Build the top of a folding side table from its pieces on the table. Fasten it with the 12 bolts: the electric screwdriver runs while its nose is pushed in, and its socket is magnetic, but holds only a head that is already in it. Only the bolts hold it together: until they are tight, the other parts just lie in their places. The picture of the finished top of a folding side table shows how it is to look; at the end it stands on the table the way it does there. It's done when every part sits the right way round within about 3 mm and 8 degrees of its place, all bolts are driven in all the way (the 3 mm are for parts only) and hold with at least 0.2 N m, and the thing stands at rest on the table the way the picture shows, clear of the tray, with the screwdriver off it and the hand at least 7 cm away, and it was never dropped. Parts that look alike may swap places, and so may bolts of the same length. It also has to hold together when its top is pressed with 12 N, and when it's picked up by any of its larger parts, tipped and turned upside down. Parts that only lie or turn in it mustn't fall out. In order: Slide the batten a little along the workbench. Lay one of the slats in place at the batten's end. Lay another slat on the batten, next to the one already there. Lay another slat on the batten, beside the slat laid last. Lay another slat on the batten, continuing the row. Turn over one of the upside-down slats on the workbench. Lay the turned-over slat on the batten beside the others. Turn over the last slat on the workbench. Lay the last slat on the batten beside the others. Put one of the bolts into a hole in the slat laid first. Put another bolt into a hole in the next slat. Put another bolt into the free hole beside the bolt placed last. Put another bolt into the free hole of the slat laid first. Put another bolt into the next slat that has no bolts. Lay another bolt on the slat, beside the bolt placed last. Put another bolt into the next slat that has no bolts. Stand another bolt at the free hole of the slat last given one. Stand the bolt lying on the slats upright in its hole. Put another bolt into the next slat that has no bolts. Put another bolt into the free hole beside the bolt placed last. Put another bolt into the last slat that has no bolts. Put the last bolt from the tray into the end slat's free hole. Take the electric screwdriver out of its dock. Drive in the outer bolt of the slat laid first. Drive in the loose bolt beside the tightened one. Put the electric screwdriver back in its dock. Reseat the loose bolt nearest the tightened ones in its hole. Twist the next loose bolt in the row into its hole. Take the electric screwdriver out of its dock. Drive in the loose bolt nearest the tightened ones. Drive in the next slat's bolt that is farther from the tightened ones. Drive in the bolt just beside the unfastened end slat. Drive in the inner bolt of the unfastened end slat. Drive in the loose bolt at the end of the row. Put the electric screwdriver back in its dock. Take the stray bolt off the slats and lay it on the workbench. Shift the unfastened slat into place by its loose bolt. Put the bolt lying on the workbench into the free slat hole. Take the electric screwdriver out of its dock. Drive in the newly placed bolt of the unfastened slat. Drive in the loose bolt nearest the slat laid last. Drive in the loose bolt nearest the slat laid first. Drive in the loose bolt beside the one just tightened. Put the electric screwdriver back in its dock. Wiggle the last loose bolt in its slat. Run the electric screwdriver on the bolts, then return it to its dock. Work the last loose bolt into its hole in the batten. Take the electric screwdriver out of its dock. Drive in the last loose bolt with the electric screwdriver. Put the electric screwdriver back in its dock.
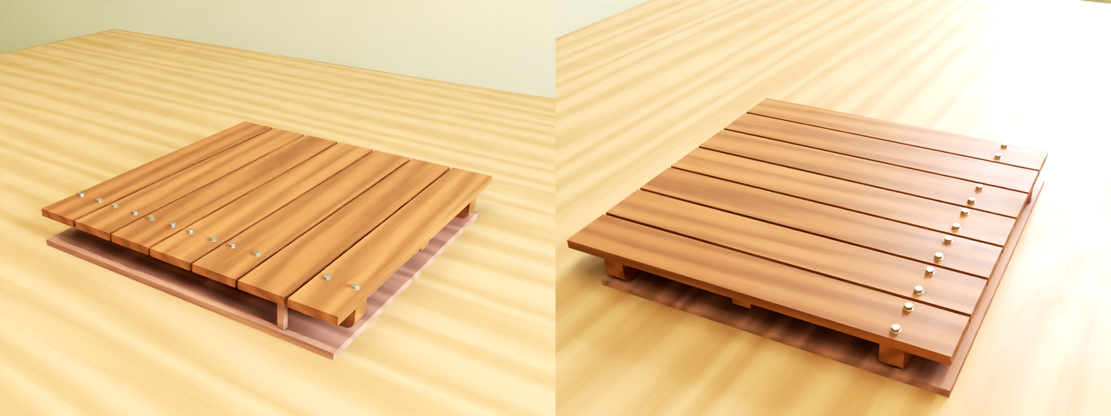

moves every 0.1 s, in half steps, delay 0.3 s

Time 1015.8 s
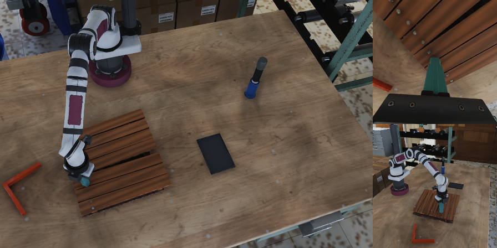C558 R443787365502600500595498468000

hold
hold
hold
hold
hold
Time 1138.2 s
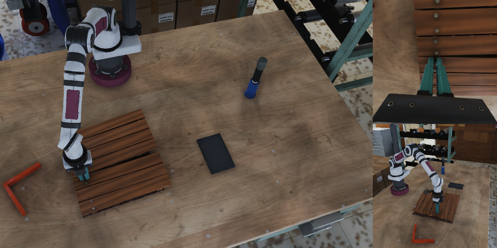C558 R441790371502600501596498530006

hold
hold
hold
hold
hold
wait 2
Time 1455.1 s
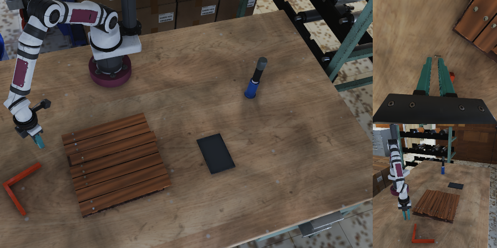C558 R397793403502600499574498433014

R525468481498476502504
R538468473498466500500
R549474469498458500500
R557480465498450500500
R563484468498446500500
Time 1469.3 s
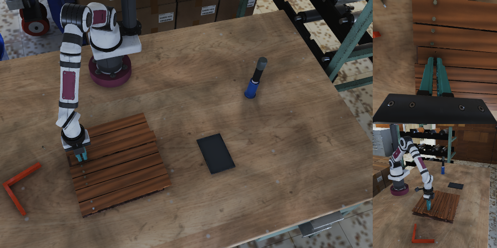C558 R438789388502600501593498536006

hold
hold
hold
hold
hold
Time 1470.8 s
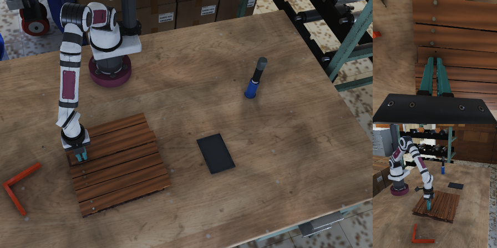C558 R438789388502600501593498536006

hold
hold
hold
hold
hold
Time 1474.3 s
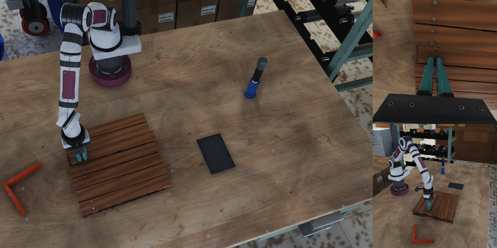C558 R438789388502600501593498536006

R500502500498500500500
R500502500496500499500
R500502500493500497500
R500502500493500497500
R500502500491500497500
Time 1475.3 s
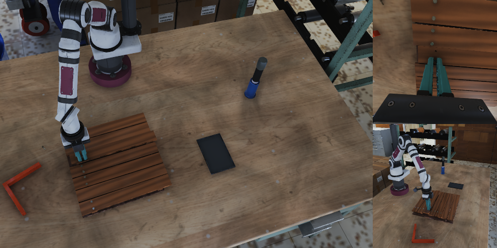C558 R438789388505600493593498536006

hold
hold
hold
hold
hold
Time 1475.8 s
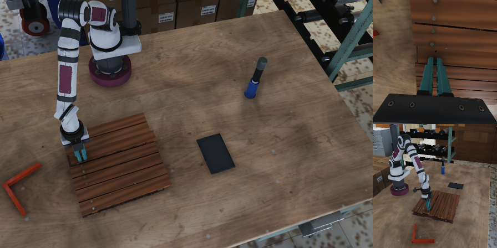C558 R438789388506599491593498536007

hold
hold
R500502500498500498500
R500502500493500497500
R500502500493500497500
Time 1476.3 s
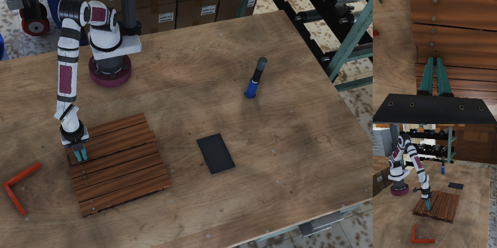C558 R438789388506599491593498536007

R500502500494500499500
R500502500494500499500
R500502500493500497500
R498502500493500497500
R498502502493500497500
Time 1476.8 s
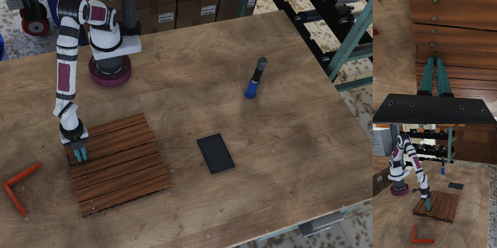C558 R438789388507599486593498536006

hold
R500502502498500498500
R502502500496500499500
R500502500496500499500
hold
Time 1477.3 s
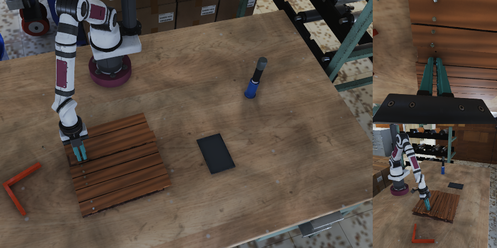C558 R437789388510598481593498536006

hold
hold
hold
hold
R500502500
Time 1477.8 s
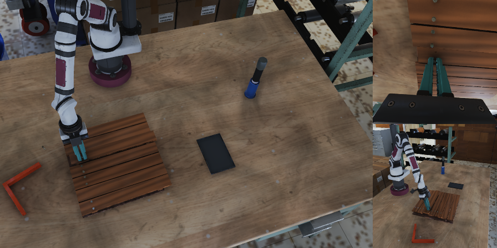C558 R437789388510597478593498536006

hold
hold
hold
hold
hold
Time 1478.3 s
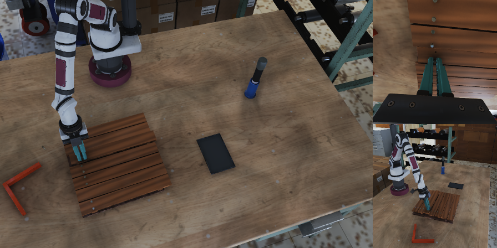C558 R437789388510597478593498536007

hold
hold
hold
hold
hold
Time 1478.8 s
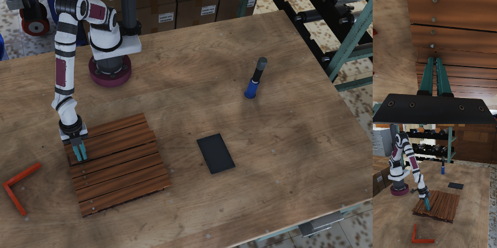C558 R437789388510597478593498536006

hold
hold
hold
hold
hold
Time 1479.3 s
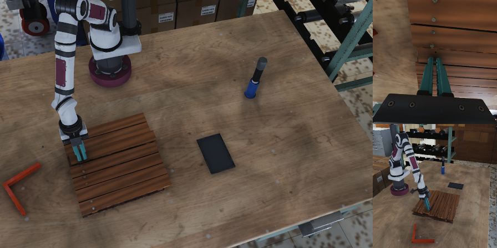C558 R437789388510597478593498536006

hold
hold
hold
hold
hold
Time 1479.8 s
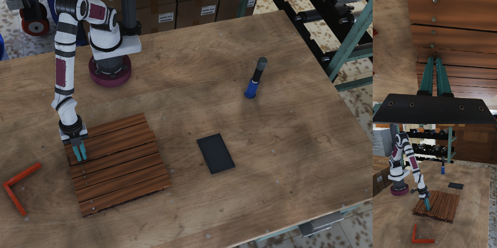C558 R437789388510597478593498536006

hold
hold
hold
hold
hold
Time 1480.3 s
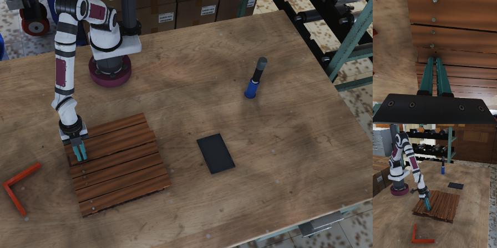C558 R438789388511597478593498536006

hold
hold
hold
hold
hold
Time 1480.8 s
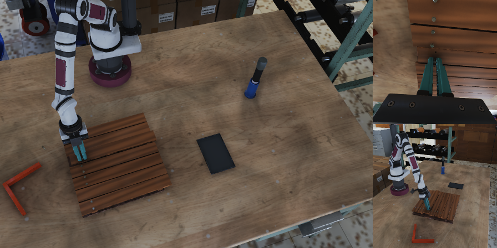C558 R437789388510597478593498536006

hold
R502502500498498498500
R500502500495500497500
R500502500495500497500
R500502500496500499500
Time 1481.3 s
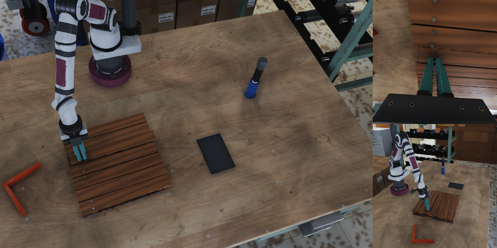C558 R438789388511597478593498536007

hold
R500502500496500499500
R500502500496500499500
R500502500496500499500
R500502500496500499500
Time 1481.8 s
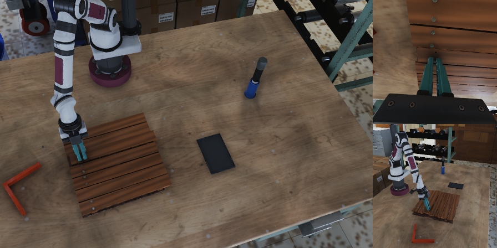C558 R438789388513596474593497536006

R500502500496500499500
R500502500496498499500
hold
hold
hold
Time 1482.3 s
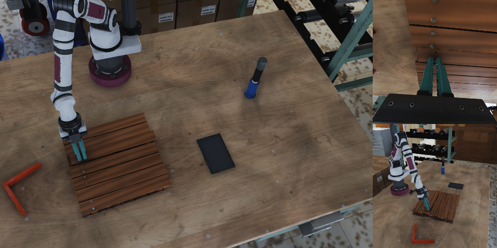C558 R438789388514594470593498536006

hold
hold
hold
hold
hold
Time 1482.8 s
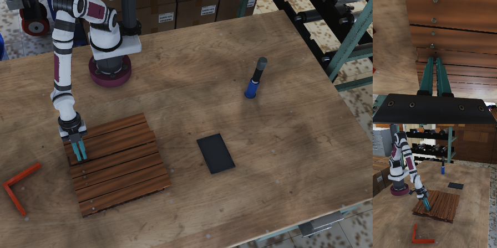C558 R438789388514594469593498537006

hold
hold
R500502500498500498500
R500502500496500499500
R500502500496500499500
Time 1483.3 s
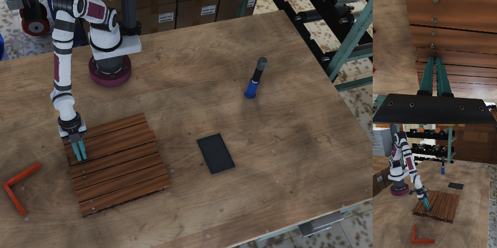C558 R437789388514594469593498537006

R500502500496500499500
R500502500496500499500
R500502500496500499500
R500502500496500499500
R500502500496500499500
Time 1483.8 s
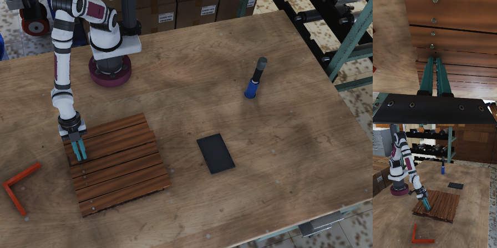C558 R437789388516593466593498537006

R500502500496500499500
R500502500496500499500
R500502500496500499500
R500502500498500498500
hold
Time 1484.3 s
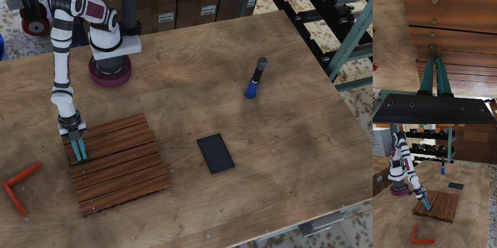C558 R438788388517591462593498537006

hold
hold
hold
hold
R500502500
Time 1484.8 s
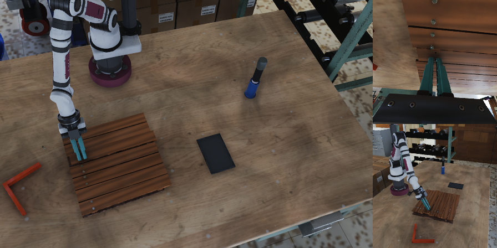C558 R437788388517590460593498536006

hold
hold
hold
hold
hold
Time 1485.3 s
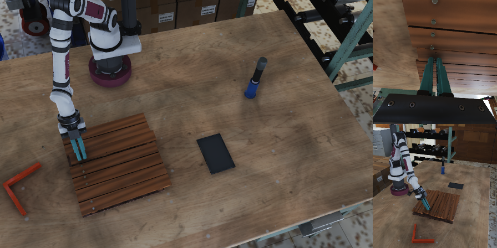C558 R437788388518590460593498536006

hold
hold
hold
hold
hold
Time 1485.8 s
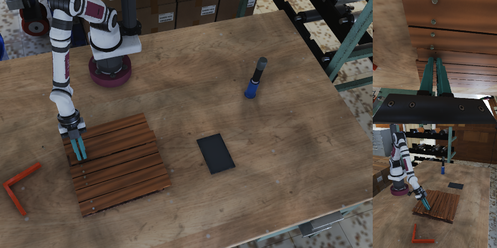C558 R437788388518590460593498536006

hold
hold
hold
hold
hold
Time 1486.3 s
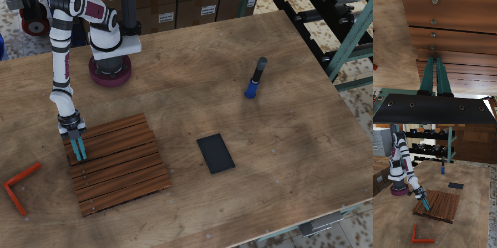C558 R437788388517590460593498536006

hold
hold
hold
hold
hold
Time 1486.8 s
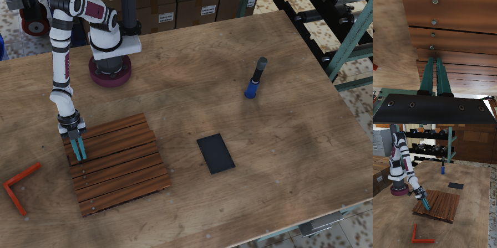C558 R437788388517590460593498536006

hold
hold
hold
hold
hold
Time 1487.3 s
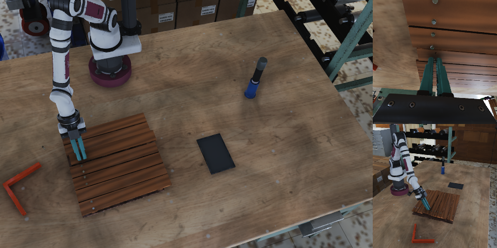C558 R437788388518590460593498536006

hold
hold
hold
hold
hold
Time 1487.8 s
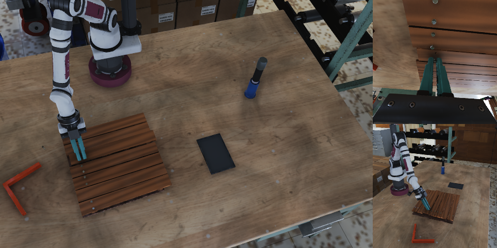C558 R437788388518590460593498536006

hold
hold
hold
R502500500500498500514
R502500500500498500508
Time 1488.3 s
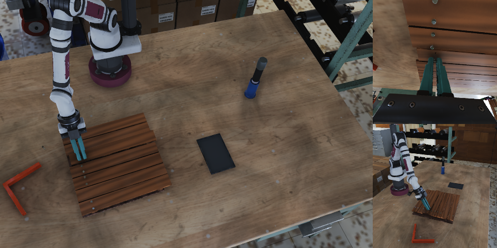C558 R437788388518590460593498536007

hold
hold
hold
hold
hold
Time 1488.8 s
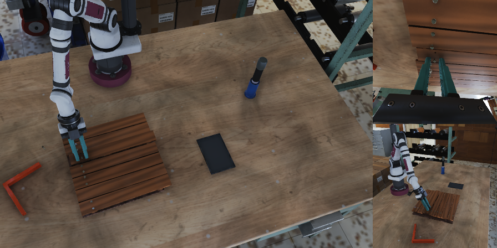C558 R438788388518590460593498537015

hold
hold
hold
hold
hold
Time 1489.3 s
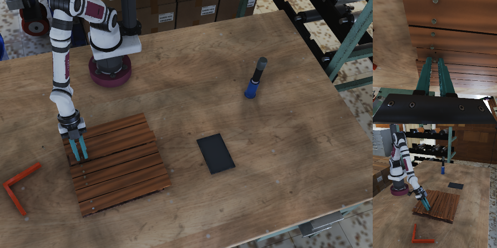C558 R438788388518590460593498537015

hold
hold
R500498500502500500500
R500494500504500501500
R502492500506500501500
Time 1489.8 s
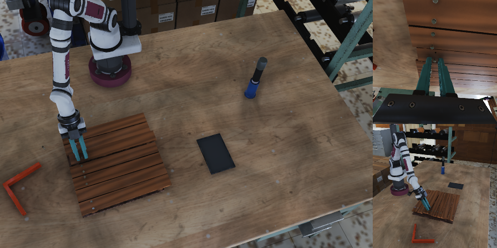C558 R438788388518590460593498537015

R504494499508500501500
R502496500511500502500
R500496500511500504504
R502498500511500506500
R502498498513500506500
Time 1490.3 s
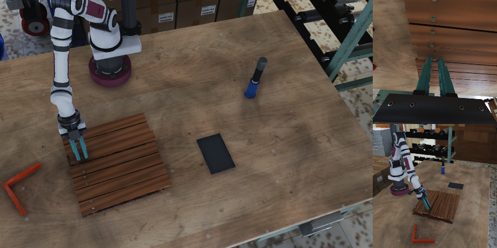C558 R438787388517592465593497537015

R500498500517500505500
R498498502519500507500
R498498502520500509500
R498496500522500510500
R498496500522500510500
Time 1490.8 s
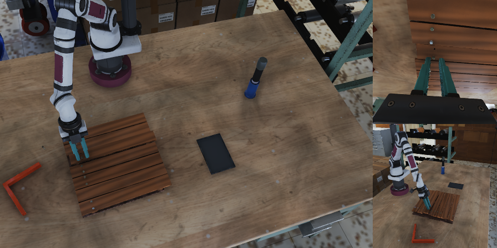C558 R438786388512597478593496537019

R498496500522500508500
R498496500518500507500
R498498500511500506500
hold
R500500500
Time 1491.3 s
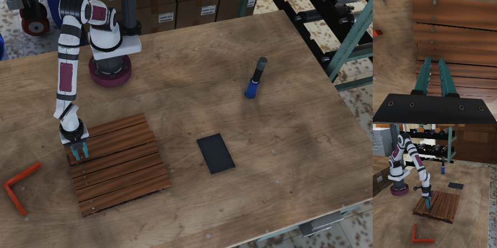C558 R438785388504600498593497536019

hold
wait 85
R500502500500500500497
R498504500
R498508500500500500504
R498514502
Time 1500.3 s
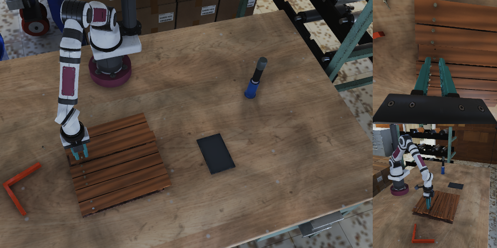C558 R438785389502600501593498536019

R498514502
R498510500
R500508500
R500506500
R500504500
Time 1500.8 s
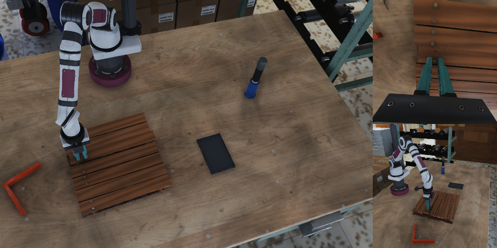C558 R437788389502600501593498536013

hold
hold
hold
hold
hold
R500500500500500500488
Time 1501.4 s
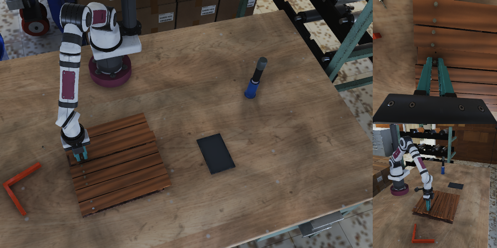C558 R437789389502600501593498536013

hold
hold
hold
hold
hold
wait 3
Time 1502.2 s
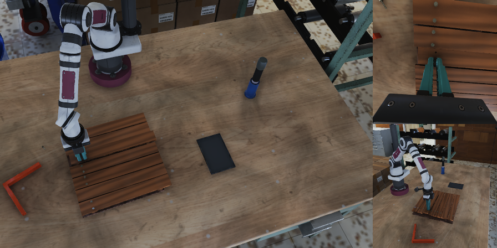C558 R437789389502600501593498536006

hold
hold
hold
hold
hold
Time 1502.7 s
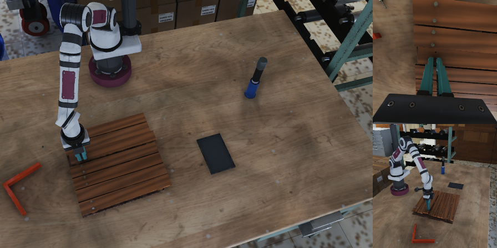C558 R437789389502600501593498536006

R500500500500490500500
R500500500500474500500
R500500500500466500500
R500500500500464500500
R500500500500462500500
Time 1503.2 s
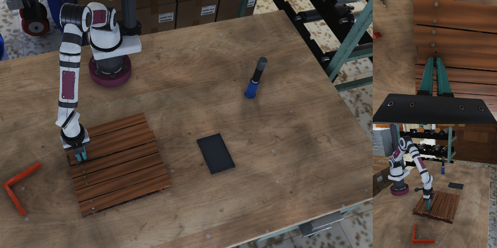C558 R437789389502600501591498541006

R500500500500462500500
R500500500500464500500
R500500500500464500500
R500500500500486500500
R500500500500516500500
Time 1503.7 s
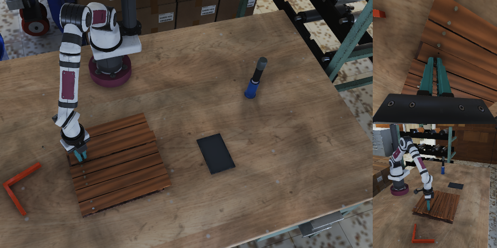C558 R437789389502600501571498570006

R500500500500532500500
R500500500500536500500
R498500500500538500500
R500500500500538500500
R500500500500536500500
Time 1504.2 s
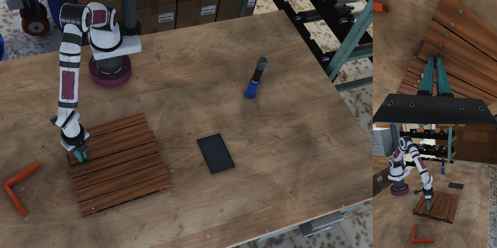C558 R437790389502600501574498567006

R500500500500536500500
R500498500502536500500
R500498500502536500500
R500500500500536500500
R500500500500538500500
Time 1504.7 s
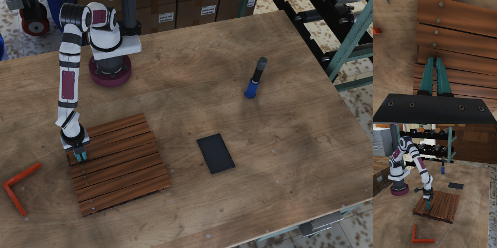C558 R437790389502600501593498537006

R500500500500536500500
R500500500500536500500
R500500502500536500500
R500500500500536500500
R500500500500514500500
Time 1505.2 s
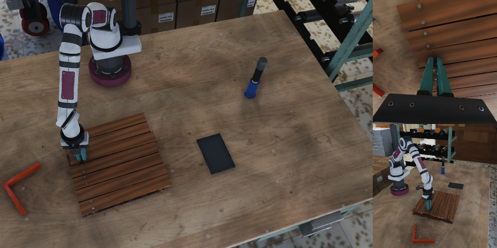C558 R437789389503600500600497503006

R500500500500484502500
R500500500500468502500
R500500500500464500500
R500500500500462500500
R500500500500462500500
